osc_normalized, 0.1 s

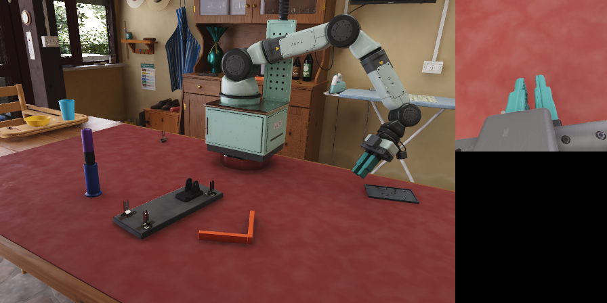R 75 445 846, 52 -39 -76, -60 -80 0, 14. Camera 1125 572 1240, -82 -47 -33, -51 86 2

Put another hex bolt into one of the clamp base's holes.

[-0.079, 0.123, -0.002, -0.029, -0.036, 0.170, 0.70]
